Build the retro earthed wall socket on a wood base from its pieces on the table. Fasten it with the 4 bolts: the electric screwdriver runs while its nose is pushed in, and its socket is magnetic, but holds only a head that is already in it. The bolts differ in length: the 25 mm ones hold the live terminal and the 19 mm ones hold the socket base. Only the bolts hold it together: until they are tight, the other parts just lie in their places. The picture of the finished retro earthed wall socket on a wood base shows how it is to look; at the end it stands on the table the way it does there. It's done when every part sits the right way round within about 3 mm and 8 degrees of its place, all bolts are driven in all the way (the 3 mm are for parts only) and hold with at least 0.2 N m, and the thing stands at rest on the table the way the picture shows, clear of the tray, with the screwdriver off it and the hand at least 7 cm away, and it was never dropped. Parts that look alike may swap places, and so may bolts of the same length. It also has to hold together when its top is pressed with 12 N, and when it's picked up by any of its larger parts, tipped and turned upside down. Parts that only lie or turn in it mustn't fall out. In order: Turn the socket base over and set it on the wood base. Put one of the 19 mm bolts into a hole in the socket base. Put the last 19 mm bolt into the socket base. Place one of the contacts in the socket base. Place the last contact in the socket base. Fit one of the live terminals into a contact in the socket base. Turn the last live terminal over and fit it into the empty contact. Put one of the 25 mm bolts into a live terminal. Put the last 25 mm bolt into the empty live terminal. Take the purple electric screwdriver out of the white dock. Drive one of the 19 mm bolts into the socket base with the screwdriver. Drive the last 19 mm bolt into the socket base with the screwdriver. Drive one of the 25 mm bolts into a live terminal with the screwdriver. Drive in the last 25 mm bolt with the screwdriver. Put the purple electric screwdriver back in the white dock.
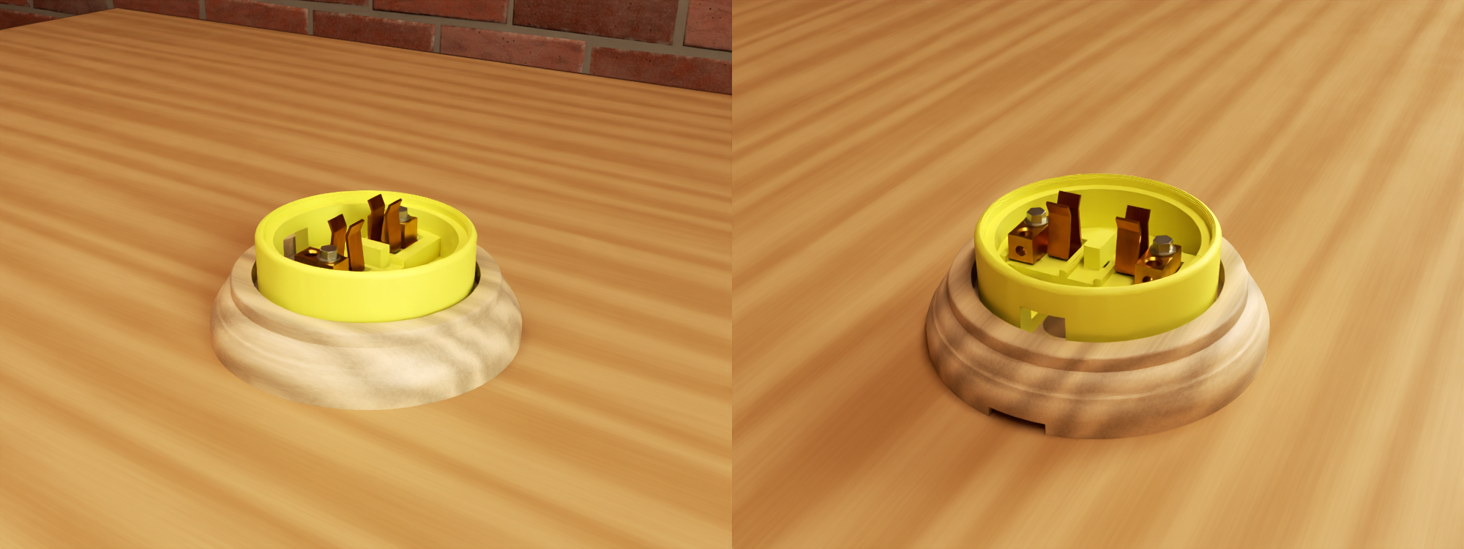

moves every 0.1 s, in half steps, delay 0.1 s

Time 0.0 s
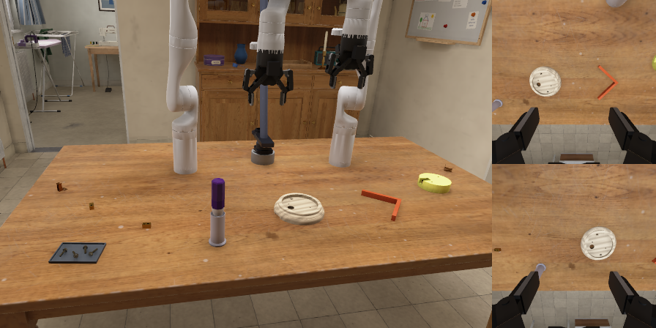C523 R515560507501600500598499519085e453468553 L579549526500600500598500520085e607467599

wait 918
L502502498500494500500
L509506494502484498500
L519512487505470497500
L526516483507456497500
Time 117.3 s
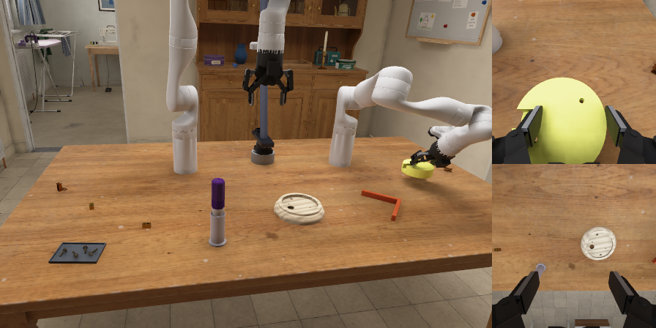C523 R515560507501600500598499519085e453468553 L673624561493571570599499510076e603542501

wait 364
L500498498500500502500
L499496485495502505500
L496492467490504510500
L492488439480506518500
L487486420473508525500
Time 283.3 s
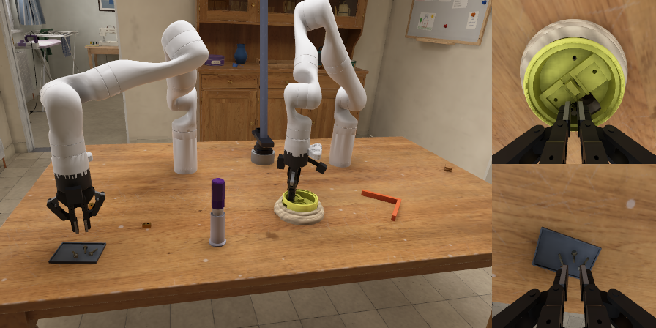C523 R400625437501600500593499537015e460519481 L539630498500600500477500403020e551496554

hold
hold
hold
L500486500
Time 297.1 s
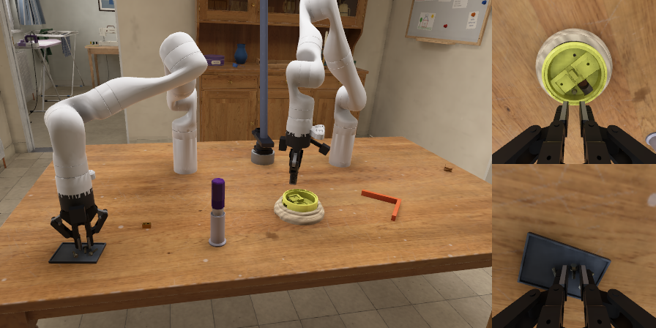C523 R400638437501600500593499537015e459525477 L539615498499600500477500403014e556489560

R500506500
hold
hold
hold
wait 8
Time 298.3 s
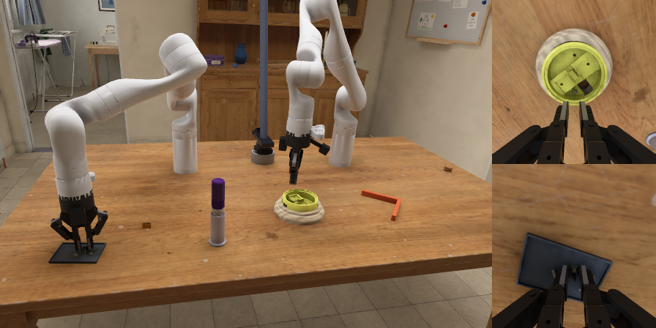C523 R400638437501600500593499537015e459526477 L539615498499600500477500403014e556489560

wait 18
R500500500500500500493
hold
hold
hold
R500498500500502500500
R500496500500508500496
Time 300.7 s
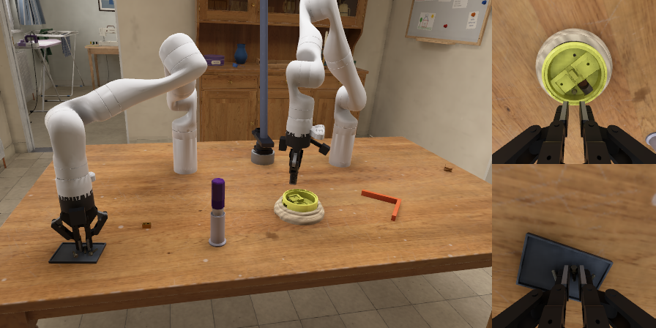C523 R400638437501600500593499537011e459526477 L539615498499600500477500403014e556489560

R502496502500514500504
R502498502500518500500
R501498504500522500500
R499500504500522500500
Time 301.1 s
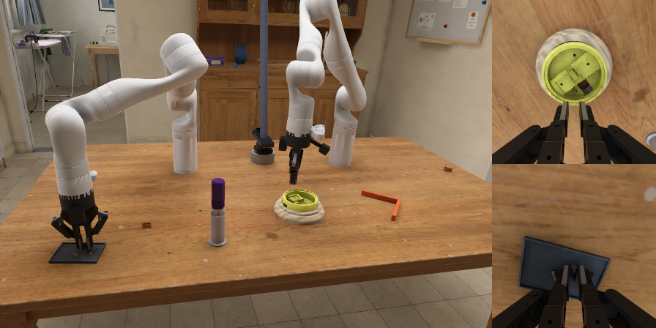C523 R400638437501600500596499527011e460526477 L539615498499600500477500403014e556489560

R499500504500522500500
R501502504500522500500
R501500504500522500500
R501500504500522500500
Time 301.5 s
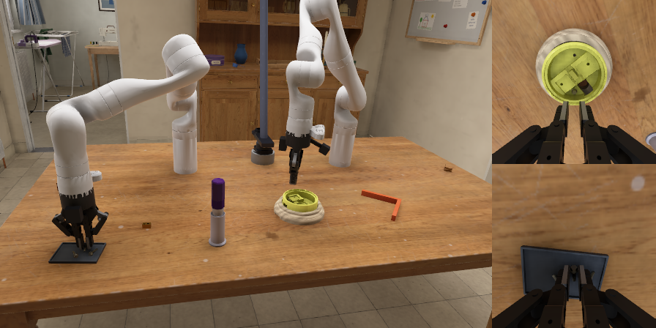C523 R400638438501600500599499511011e461527477 L539615498499600500477500403014e556489560

R502500502500522500500e509512496
R502502502500522500500
R502502502500522500500
R497500504500524500500
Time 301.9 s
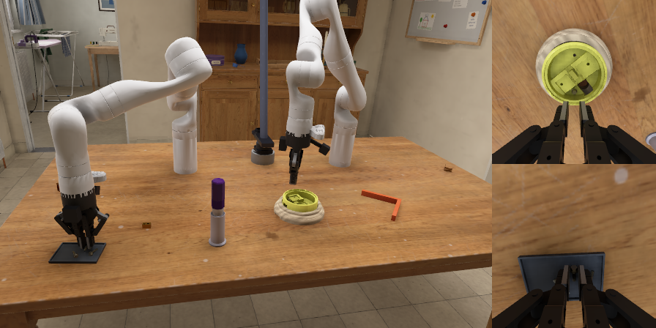C523 R400638439501600500600499494011e463528477 L539615498499600500477500403014e556489560

R499500504500524500500
R501502504500522500500
R504500503500520500500
R501500504502520498500
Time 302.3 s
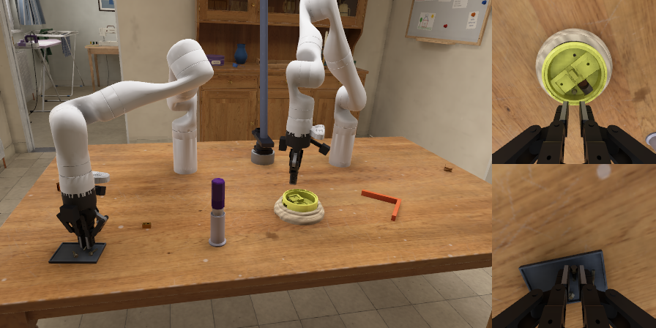C523 R400638439500600500598499478011e464529476 L539615498499600500477500403014e556489560

R502500502500516498500
R500504502500508500500
R500504502500502500515
R500502500500500500505
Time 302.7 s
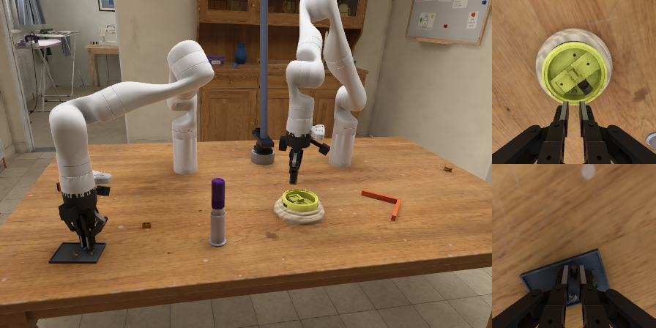C523 R400638440501600500595499469011e464530476 L539615498499600500477500403014e556489560

hold
hold
hold
hold
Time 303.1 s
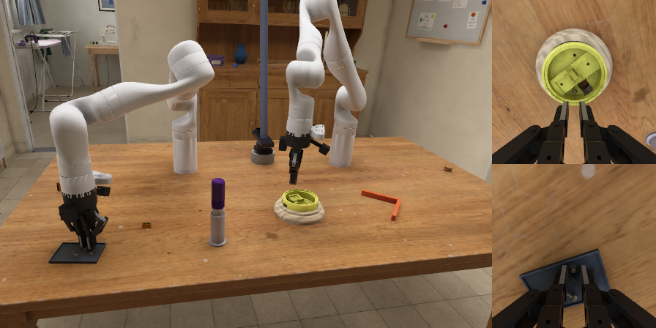C523 R400638440501600500595499469016e464530476 L539615498499600500477500403014e556489560

hold
R498502500
R496504497
R495504493
R496504489
R497502485
R497498483
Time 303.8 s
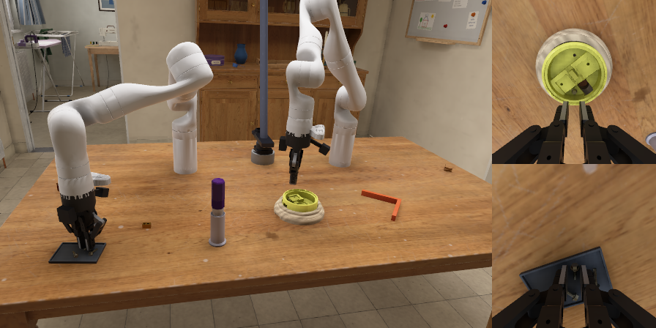C523 R400639438501600500595499469016e463531475 L539615498499600500477500403014e556489560

R496502487
R497506493
R499502496
hold
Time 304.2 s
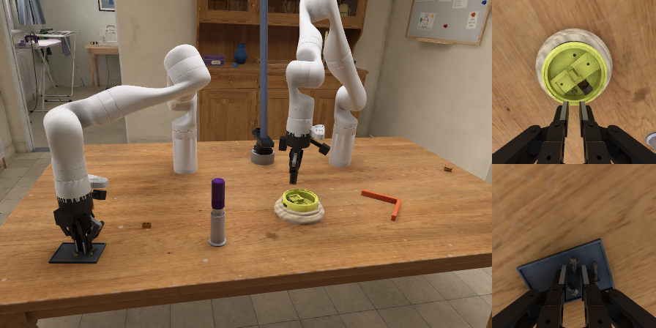C523 R399639436501600500595499469016e462532475 L539615498499600500477500403014e556489560

hold
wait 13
R500502500500500500492
R500502500500500500492
R500502500500500500492
